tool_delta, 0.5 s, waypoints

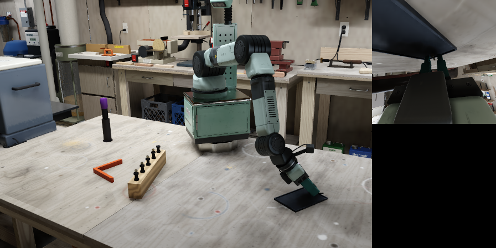R 405 602 1106, 67 74 1, -1 0 100, 19. Camera 627, -1 31 95, 100 3 0

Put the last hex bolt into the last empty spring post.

R502499502500500500481
